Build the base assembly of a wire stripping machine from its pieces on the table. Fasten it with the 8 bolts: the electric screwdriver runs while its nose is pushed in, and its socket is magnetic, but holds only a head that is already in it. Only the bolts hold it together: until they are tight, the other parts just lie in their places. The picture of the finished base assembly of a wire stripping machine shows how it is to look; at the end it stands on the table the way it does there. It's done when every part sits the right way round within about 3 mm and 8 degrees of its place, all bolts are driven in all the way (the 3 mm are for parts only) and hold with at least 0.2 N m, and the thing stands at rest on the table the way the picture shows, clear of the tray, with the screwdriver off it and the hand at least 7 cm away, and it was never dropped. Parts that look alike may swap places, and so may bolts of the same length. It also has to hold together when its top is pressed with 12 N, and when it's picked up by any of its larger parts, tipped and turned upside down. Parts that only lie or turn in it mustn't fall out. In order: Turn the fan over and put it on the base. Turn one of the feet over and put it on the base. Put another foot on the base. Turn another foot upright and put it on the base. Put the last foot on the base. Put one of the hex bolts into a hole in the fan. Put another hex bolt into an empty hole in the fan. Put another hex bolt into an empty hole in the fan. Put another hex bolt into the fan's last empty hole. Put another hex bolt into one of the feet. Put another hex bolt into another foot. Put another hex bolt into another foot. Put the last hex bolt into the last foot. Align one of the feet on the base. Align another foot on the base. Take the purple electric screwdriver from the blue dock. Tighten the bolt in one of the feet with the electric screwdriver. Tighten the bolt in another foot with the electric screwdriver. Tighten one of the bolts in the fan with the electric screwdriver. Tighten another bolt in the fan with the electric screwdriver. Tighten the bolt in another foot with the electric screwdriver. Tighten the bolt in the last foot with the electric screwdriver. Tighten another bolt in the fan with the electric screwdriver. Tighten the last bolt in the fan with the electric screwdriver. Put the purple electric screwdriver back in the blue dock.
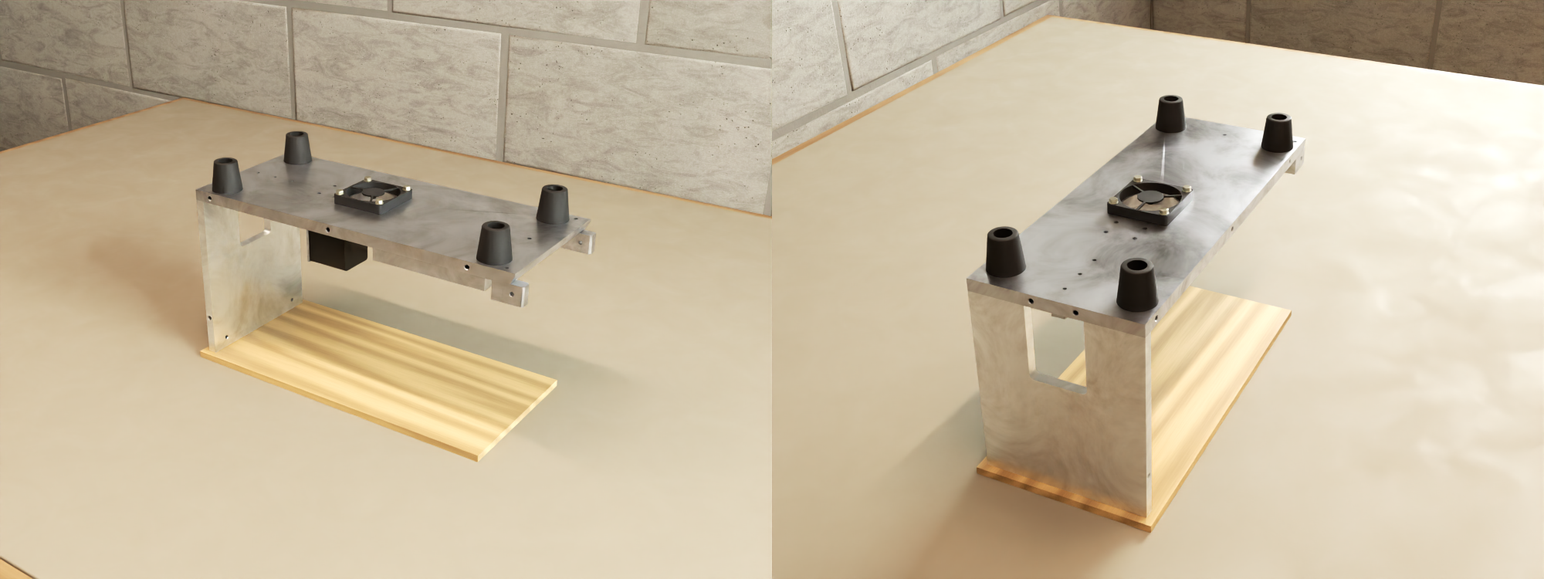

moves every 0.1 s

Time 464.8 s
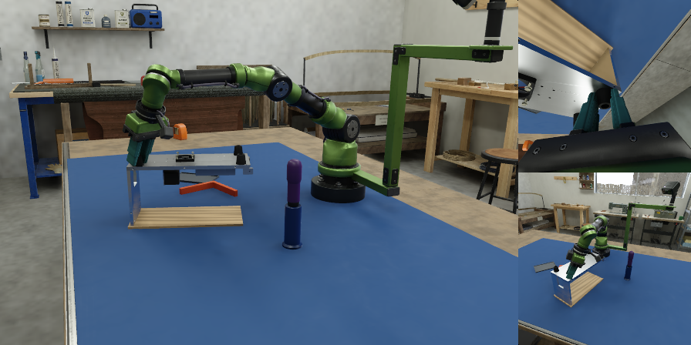C515 R426574539466591525439500420023e513526563

hold
hold
hold
hold
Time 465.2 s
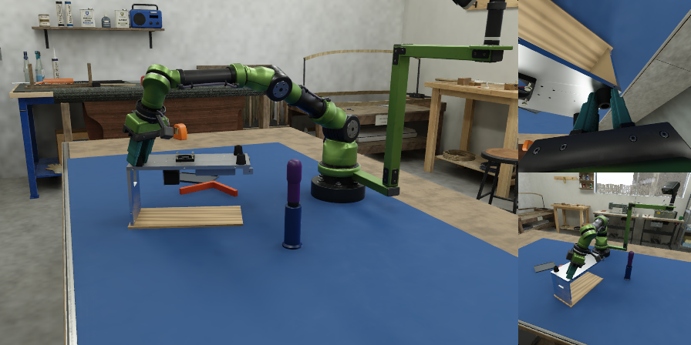C515 R426574539466591525439500420023e513526563

hold
hold
R499500499
R498500499501498500500
